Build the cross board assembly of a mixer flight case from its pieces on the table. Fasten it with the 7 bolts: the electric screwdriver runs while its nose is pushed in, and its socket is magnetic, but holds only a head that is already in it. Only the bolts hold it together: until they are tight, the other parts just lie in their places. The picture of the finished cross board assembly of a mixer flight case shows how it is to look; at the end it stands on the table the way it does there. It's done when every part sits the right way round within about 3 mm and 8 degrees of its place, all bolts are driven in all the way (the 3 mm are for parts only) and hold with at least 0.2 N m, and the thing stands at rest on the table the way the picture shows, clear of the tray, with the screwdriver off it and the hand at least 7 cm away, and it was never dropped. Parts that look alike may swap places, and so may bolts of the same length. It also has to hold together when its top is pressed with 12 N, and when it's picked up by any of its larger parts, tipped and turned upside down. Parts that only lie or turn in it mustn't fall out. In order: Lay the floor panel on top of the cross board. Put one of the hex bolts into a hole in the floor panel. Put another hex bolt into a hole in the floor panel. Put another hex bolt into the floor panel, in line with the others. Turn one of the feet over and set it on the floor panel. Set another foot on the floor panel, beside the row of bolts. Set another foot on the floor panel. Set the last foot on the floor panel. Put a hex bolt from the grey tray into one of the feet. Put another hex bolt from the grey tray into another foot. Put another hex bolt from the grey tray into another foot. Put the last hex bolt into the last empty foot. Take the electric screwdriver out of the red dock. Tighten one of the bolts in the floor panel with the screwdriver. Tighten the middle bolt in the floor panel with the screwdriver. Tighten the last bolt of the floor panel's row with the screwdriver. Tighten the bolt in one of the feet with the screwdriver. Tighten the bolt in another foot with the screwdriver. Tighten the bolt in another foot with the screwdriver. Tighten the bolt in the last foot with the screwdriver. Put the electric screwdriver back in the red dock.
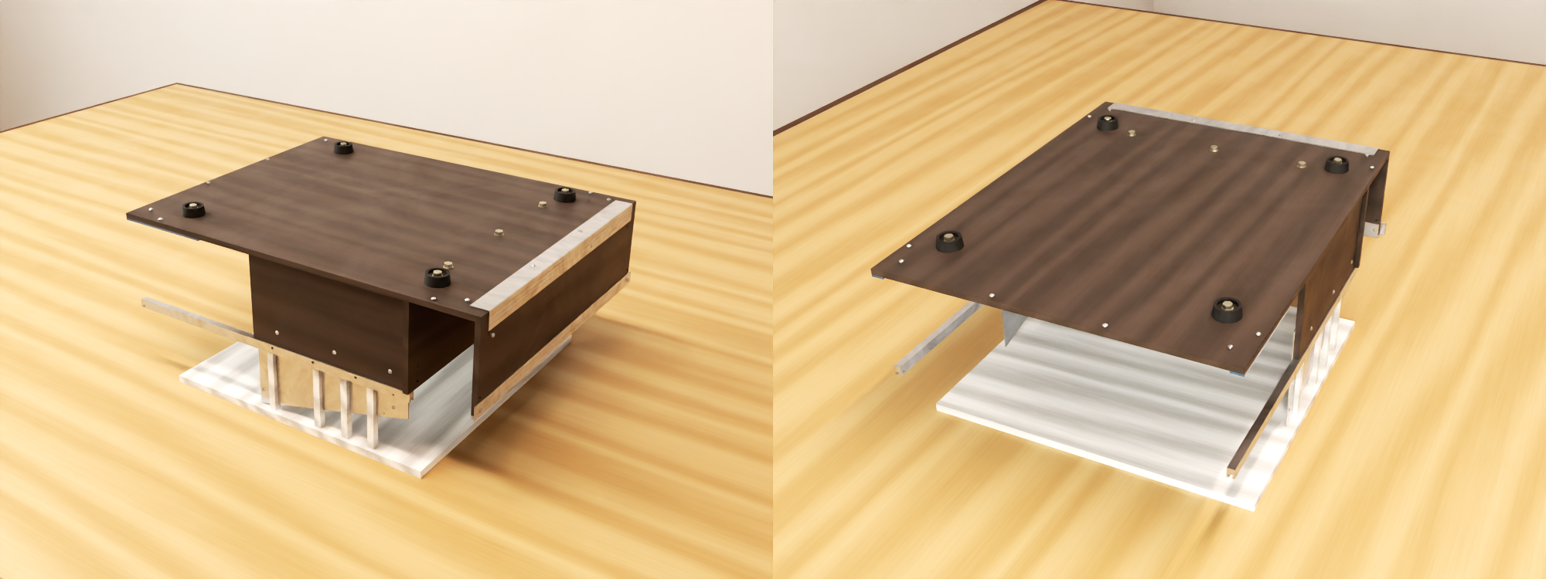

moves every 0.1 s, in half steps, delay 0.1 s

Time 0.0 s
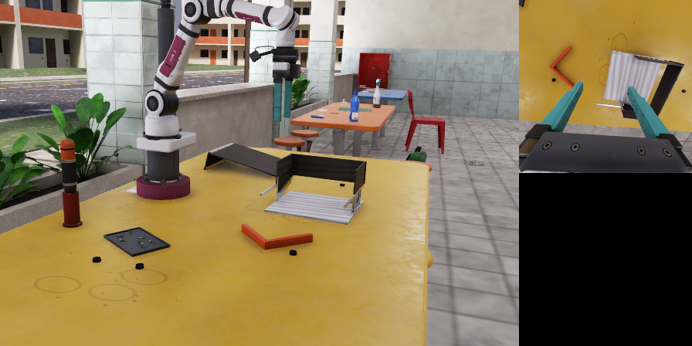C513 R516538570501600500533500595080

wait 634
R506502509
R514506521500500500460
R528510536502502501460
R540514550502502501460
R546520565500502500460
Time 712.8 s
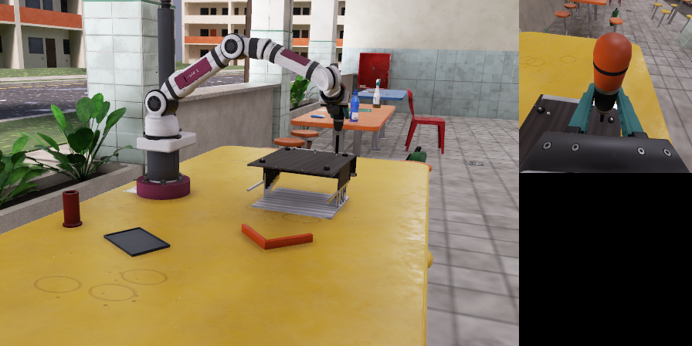C513 R564541628529549582594499467034

hold
hold
hold
hold
hold
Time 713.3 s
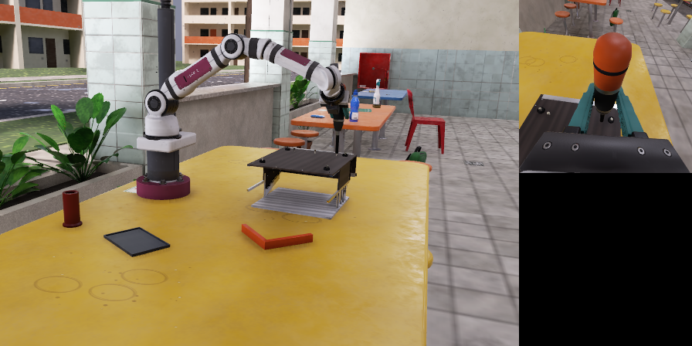C513 R564541628529549582594499467034

hold
hold
hold
hold
hold
hold
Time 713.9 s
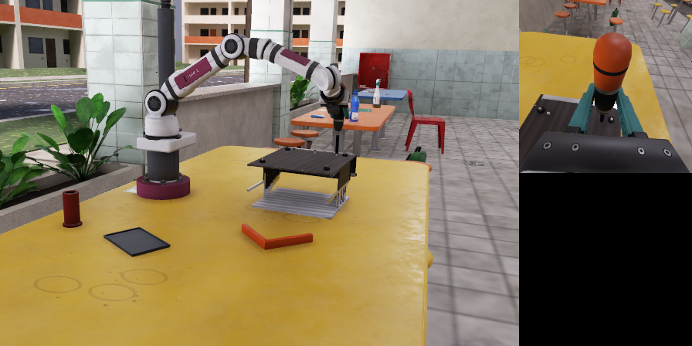C513 R564541628529549582594499467034

hold
hold
hold
hold
hold
hold
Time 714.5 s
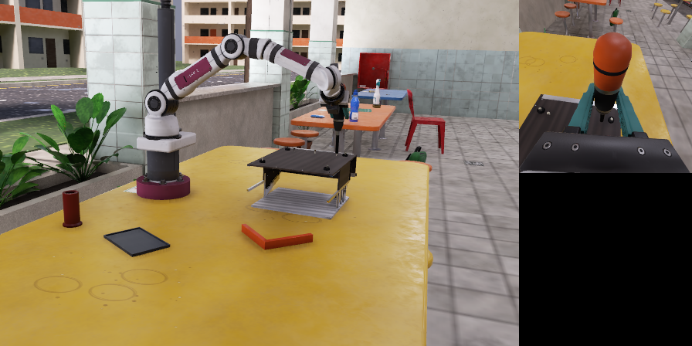C513 R564541628529549582594499467034

hold
hold
hold
hold
hold
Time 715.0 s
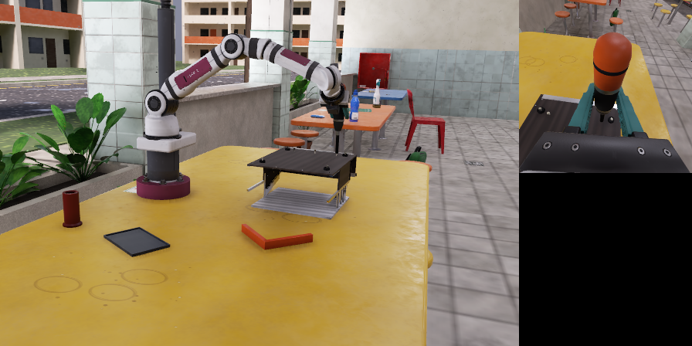C513 R564541628529549582594499467034

hold
hold
hold
hold
hold
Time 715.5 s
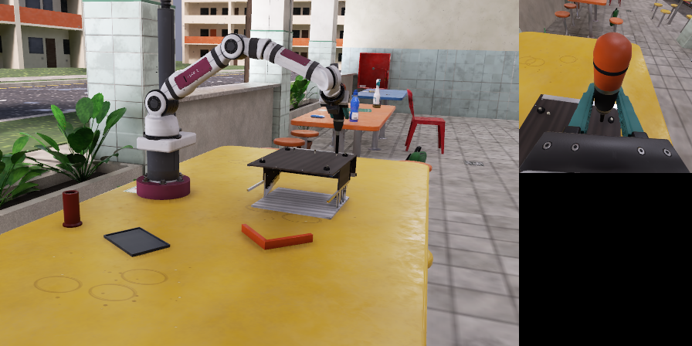C513 R564541628529549582594499467034

hold
hold
hold
hold
hold
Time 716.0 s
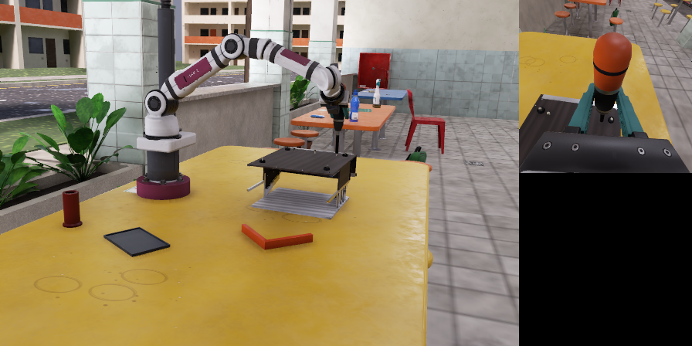C513 R564541628529549582594499467034

hold
hold
hold
hold
hold
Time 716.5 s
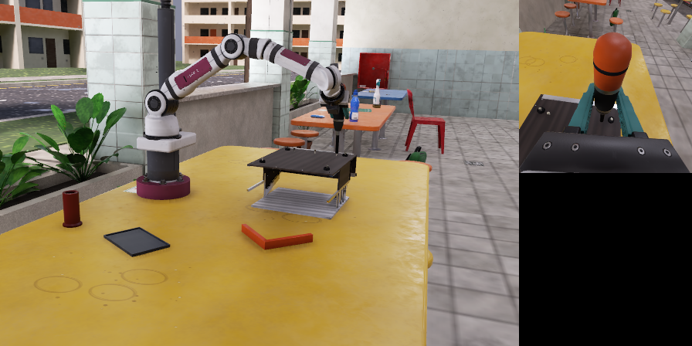C513 R564541628529549582594499467034

hold
hold
hold
hold
hold
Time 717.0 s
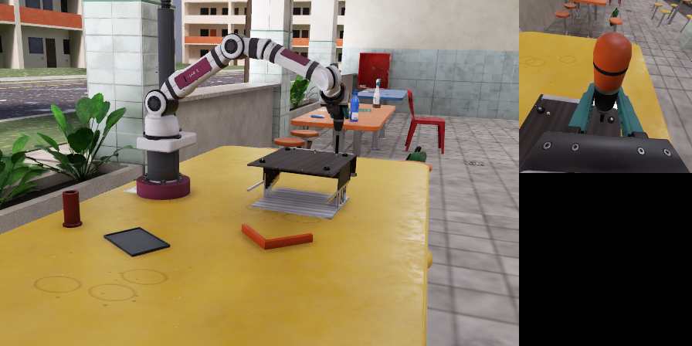C513 R564541628529549582594499467034

hold
hold
hold
hold
hold
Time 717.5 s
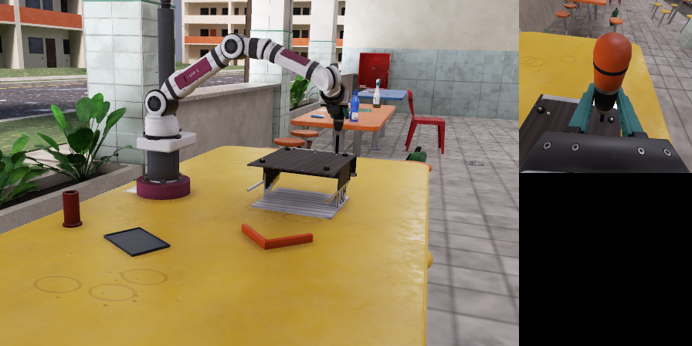C513 R564541628529549582594499467034

hold
hold
hold
hold
hold
hold
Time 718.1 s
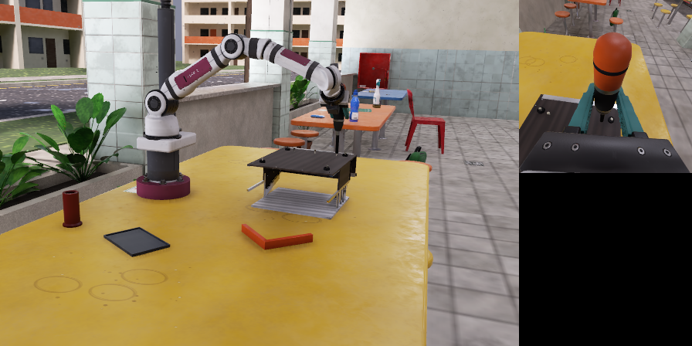C513 R564541628529549582594499467034

hold
hold
hold
hold
hold
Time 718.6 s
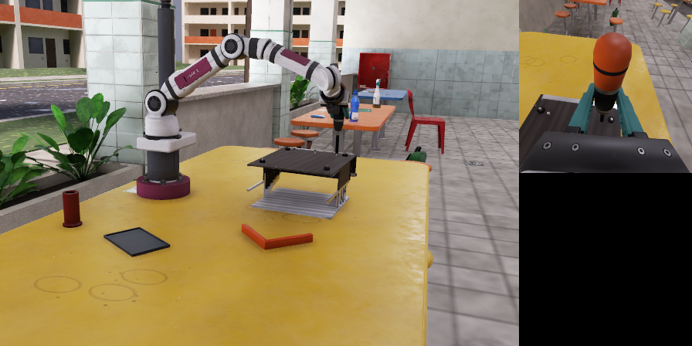C513 R564541628529549582594499467034

hold
hold
hold
hold
hold
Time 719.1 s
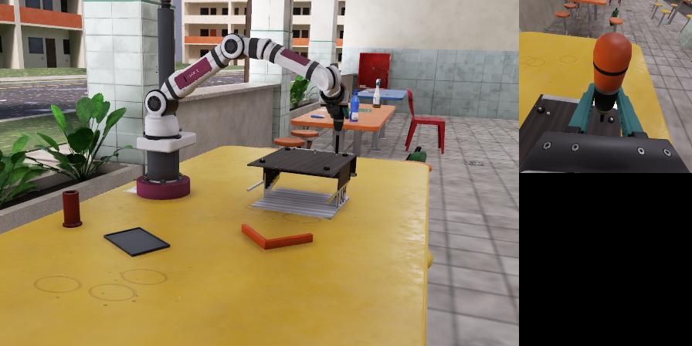C513 R564541628529549582594499467034

hold
hold
hold
hold
hold
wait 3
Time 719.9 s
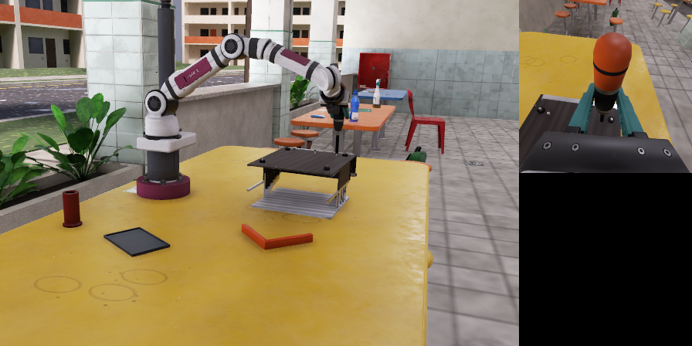C513 R564541628529549582594499467034

hold
hold
hold
hold
hold
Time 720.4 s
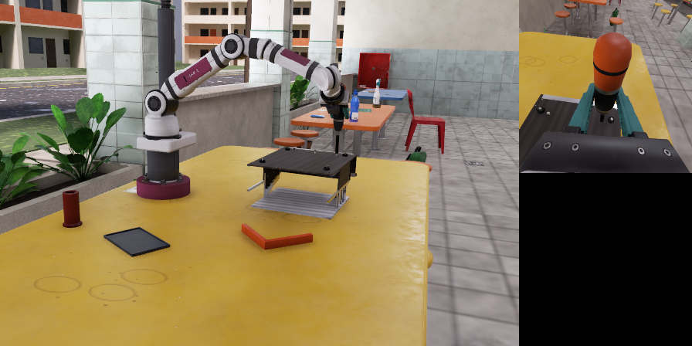C513 R564541628529549582594499467034

hold
hold
hold
hold
hold
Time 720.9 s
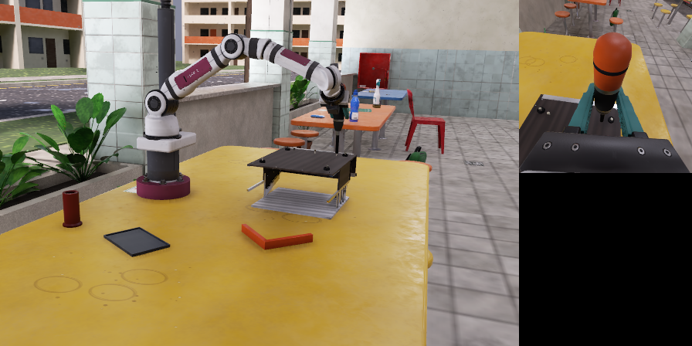C513 R564541628529549582594499467034

hold
hold
hold
hold
hold
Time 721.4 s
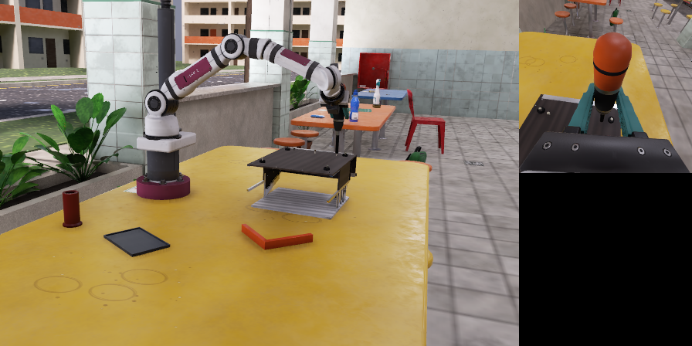C513 R564541628529549582594499467034

hold
hold
hold
hold
hold
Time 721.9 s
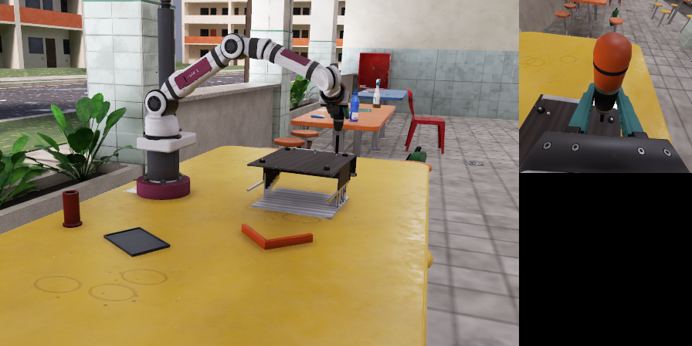C513 R564541628529549582594499467034

hold
hold
hold
hold
hold
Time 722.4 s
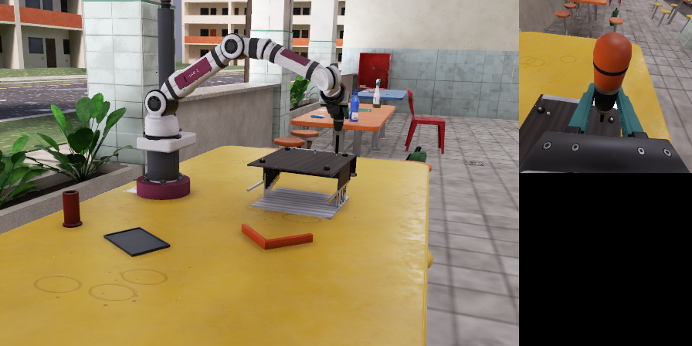C513 R564541628529549582594499467034

hold
hold
hold
hold
hold
hold
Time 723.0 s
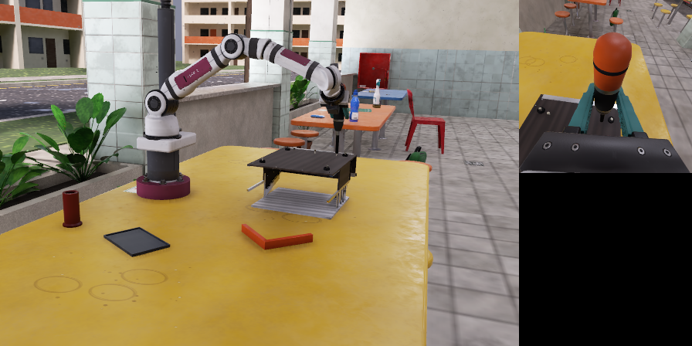C513 R564541628529549582594499467034

hold
hold
hold
hold
hold
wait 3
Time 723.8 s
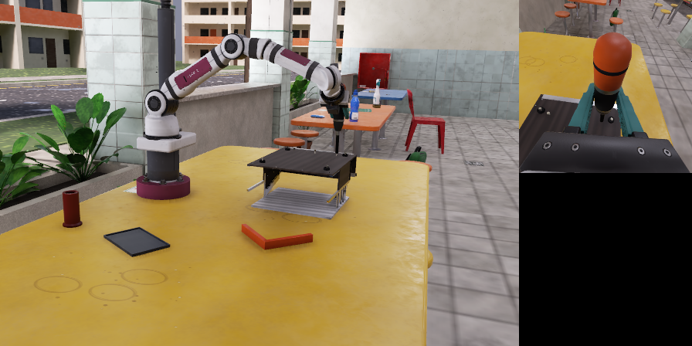C513 R564541628529549582594499467034

hold
hold
hold
hold
hold
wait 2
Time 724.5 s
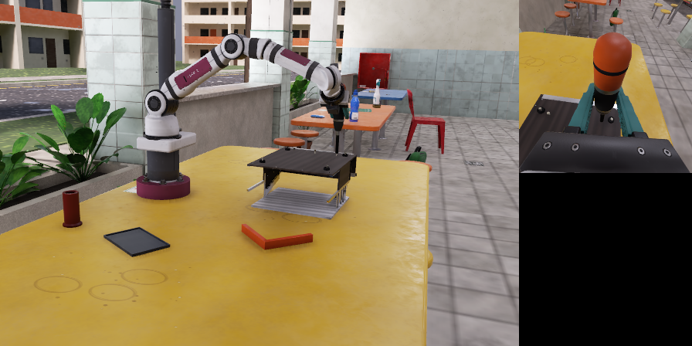C513 R564541628529549582594499467034

hold
hold
hold
hold
hold
hold
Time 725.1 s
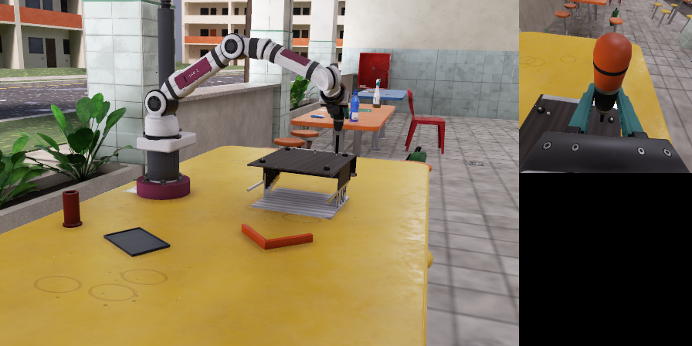C513 R564541628529549582594499467034

hold
hold
hold
hold
hold
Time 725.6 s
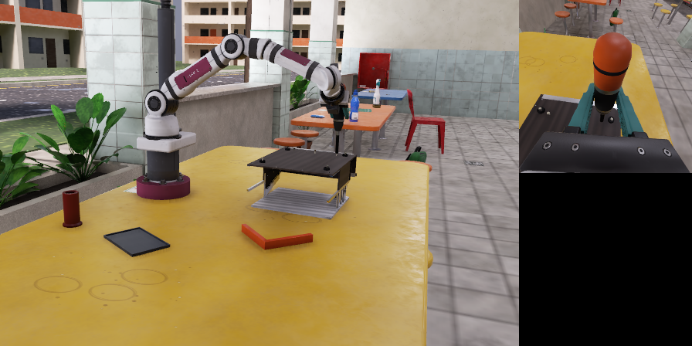C513 R564541628529549582594499467034

hold
hold
hold
hold
hold
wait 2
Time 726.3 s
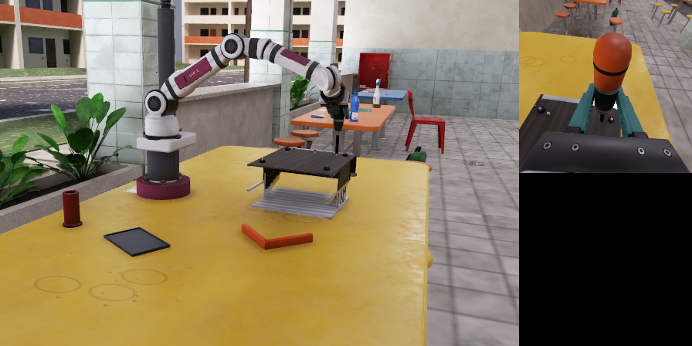C513 R564541628529549582594499467034

R499500502
hold
hold
R497500500
hold
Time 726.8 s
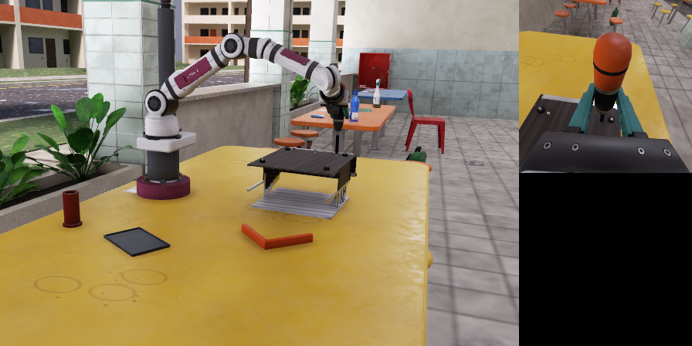C513 R564541628529549582594499467034

hold
R498500503
hold
hold
hold
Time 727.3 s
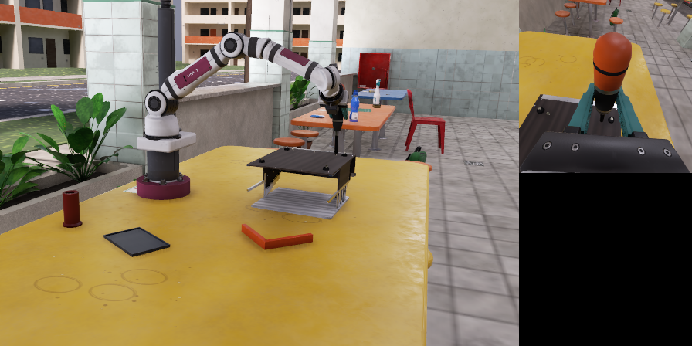C513 R564542628529549582594499467034

hold
hold
hold
hold
hold
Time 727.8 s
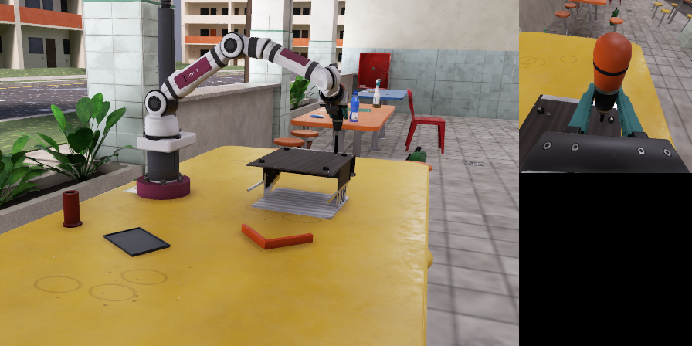C513 R564541628529549582594499467034

hold
hold
hold
hold
hold
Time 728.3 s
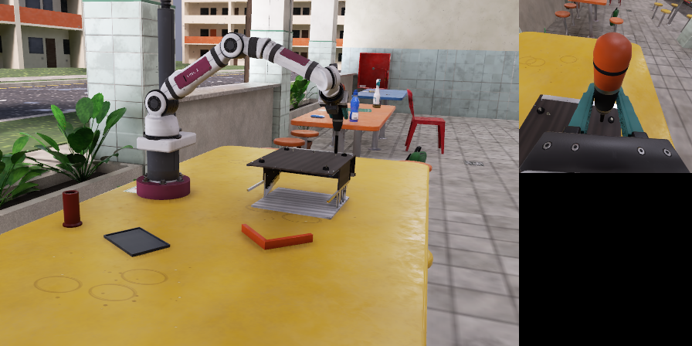C513 R564541628529549582594499467034

hold
hold
hold
hold
hold
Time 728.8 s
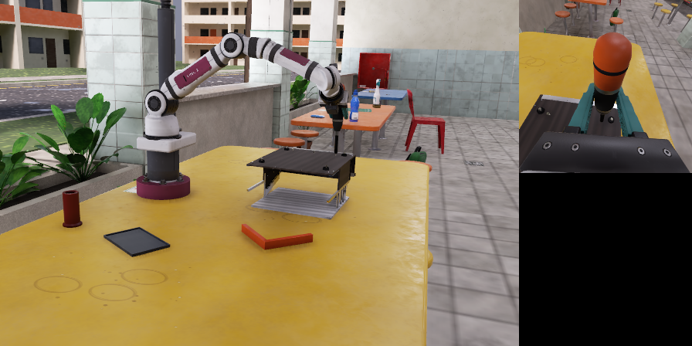C513 R564541628529549582594499467034

hold
hold
hold
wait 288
R498500499500498500500
R498500499500496500500
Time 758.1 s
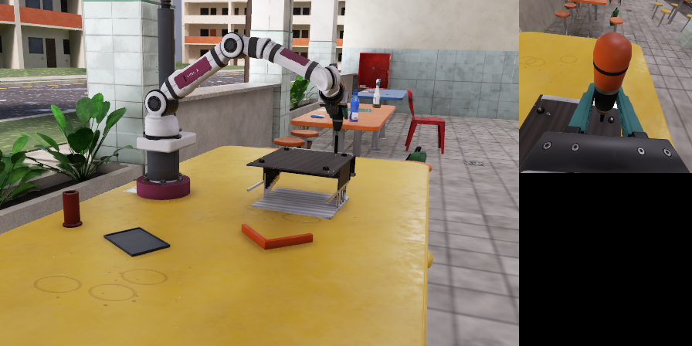C513 R564542628528549582595499468034

R498500499
R498502499
R500504500
R500504500
hold
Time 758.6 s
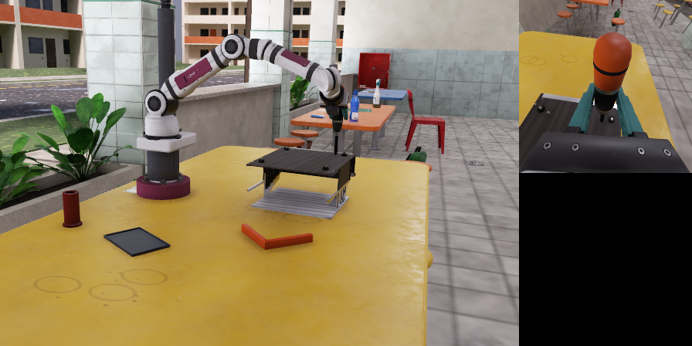C513 R564542628527549583595499469034

hold
hold
hold
hold
hold
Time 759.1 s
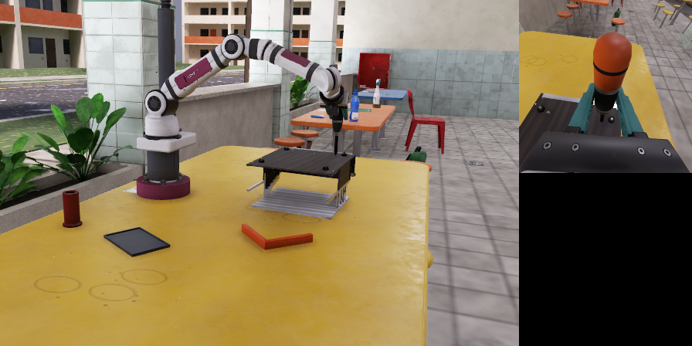C513 R564542628528549583595499469034

hold
hold
hold
hold
hold
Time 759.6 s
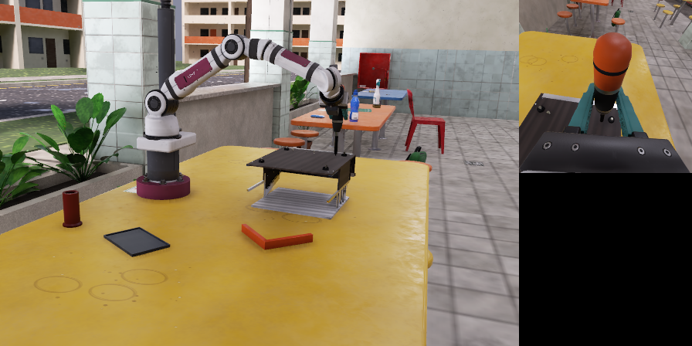C513 R564542628528549583595499469034

hold
hold
hold
hold
hold
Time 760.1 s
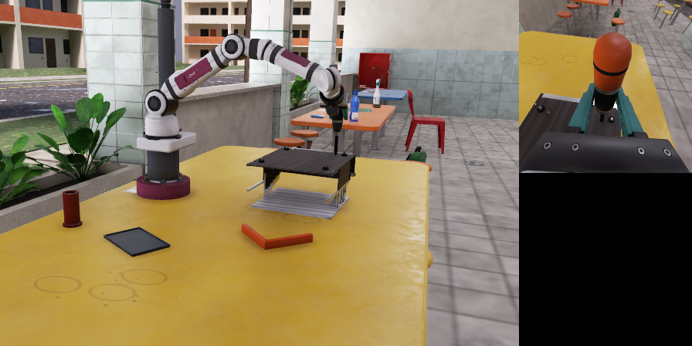C513 R564542628528549583595499469034

hold
hold
hold
hold
hold
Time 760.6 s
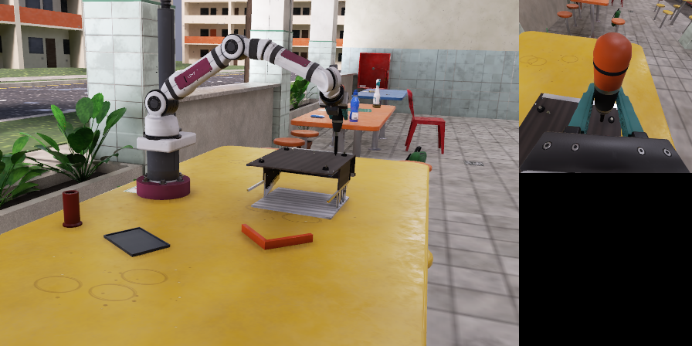C513 R564542628528549583595499469034

hold
hold
hold
hold
hold
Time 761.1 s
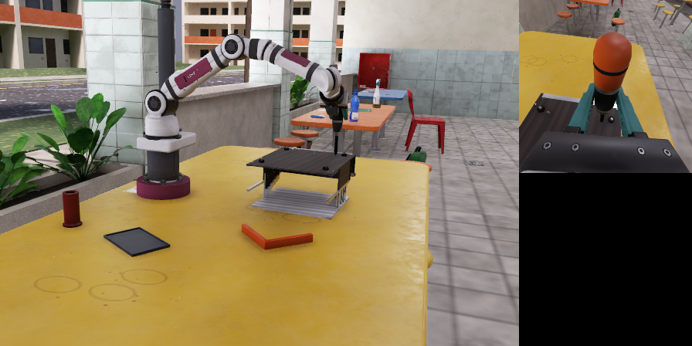C513 R564542628528549583595499469034

hold
hold
hold
hold
hold
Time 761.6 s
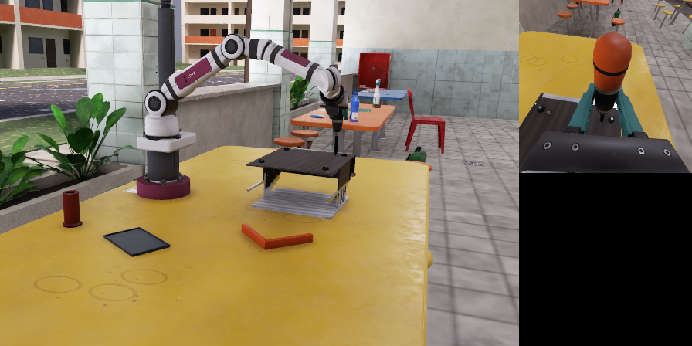C513 R564542628528549583595499469034

hold
hold
hold
hold
hold
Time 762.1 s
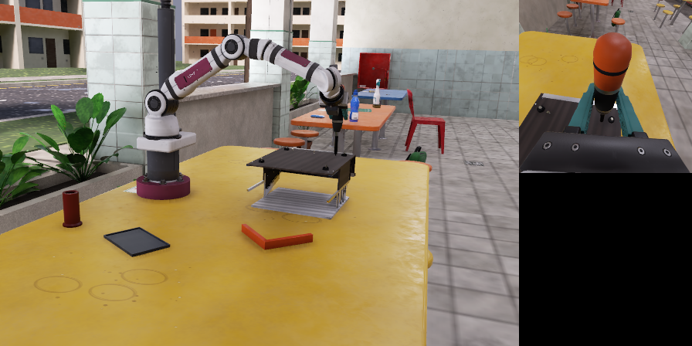C513 R564542628528549583595499469034

hold
hold
hold
hold
hold
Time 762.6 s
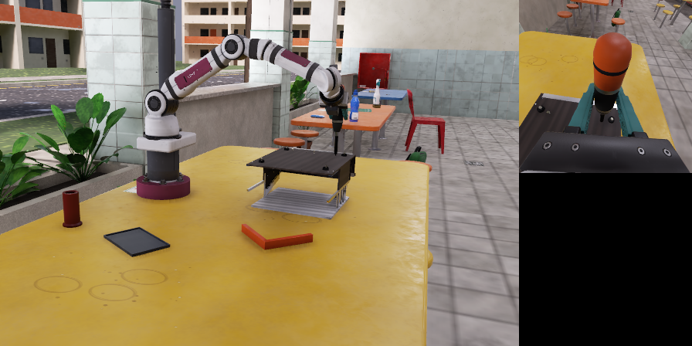C513 R564542628528549583595499469034

hold
hold
hold
hold
hold
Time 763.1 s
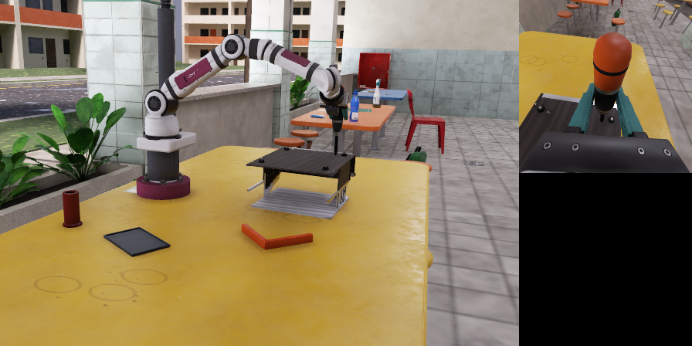C513 R564542628528549583595499469034

hold
hold
hold
hold
hold
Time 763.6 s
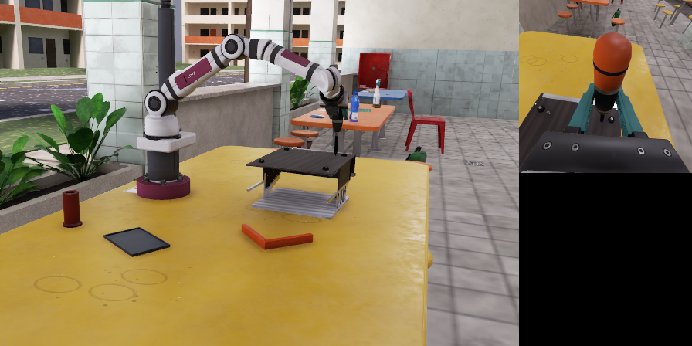C513 R564542628528549583595499469034

hold
hold
hold
hold
hold
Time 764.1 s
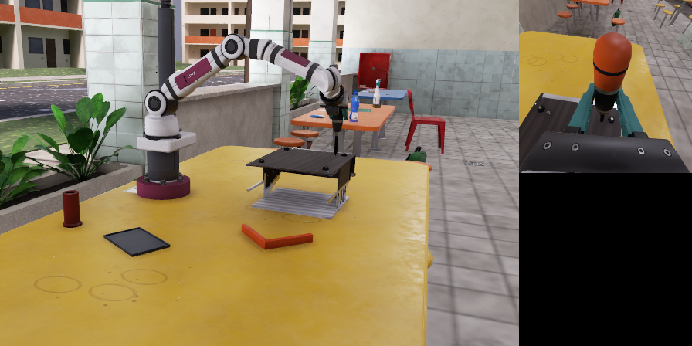C513 R564542628528549583595499469034

hold
hold
hold
hold
hold
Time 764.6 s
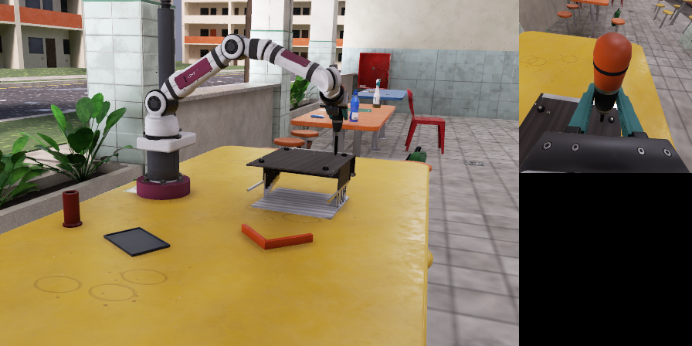C513 R564542628528549583595499469034

hold
hold
hold
hold
hold
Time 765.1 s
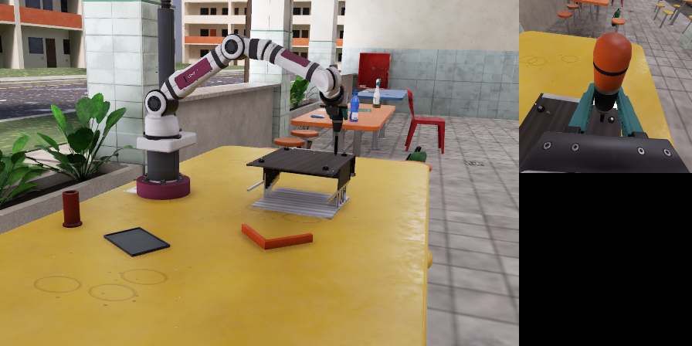C513 R564542628528549583595499469034

hold
hold
hold
hold
hold
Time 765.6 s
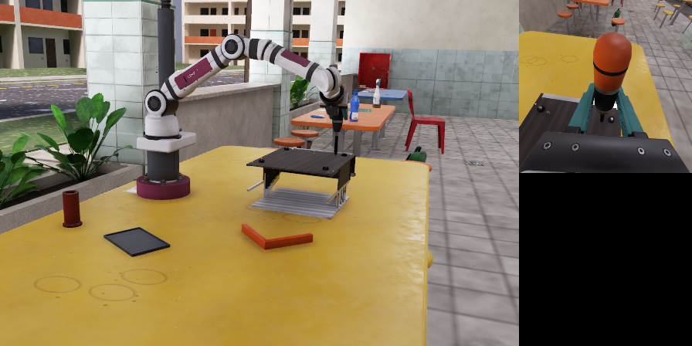C513 R564542628528549583595499469034

hold
hold
hold
hold
hold
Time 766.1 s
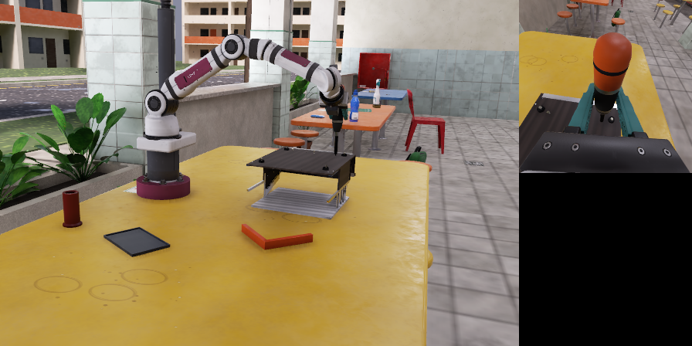C513 R564542628528549583595499469034

hold
hold
hold
hold
hold
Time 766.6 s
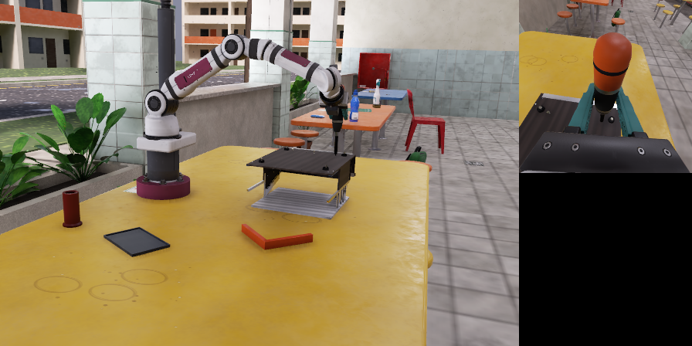C513 R564542628528549583595499469034

hold
hold
hold
hold
hold
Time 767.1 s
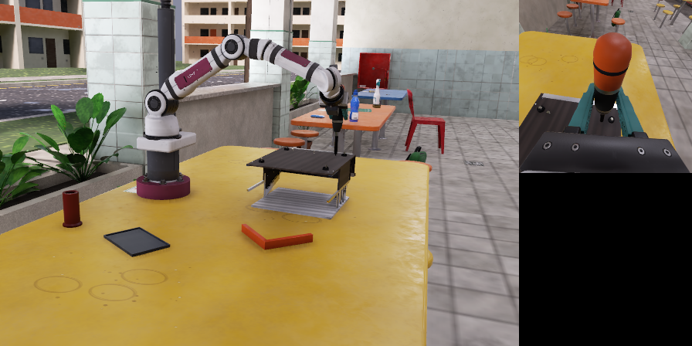C513 R564542628528549583595499469034

hold
hold
hold
hold
hold
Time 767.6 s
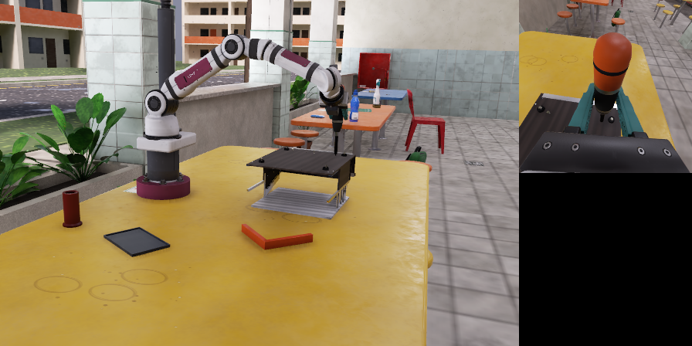C513 R564542628528549583595499469034

hold
hold
hold
hold
hold
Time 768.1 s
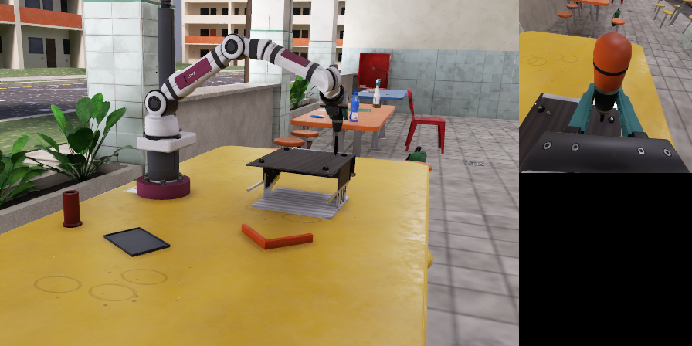C513 R564542628528549583595499469034

hold
hold
hold
hold
hold
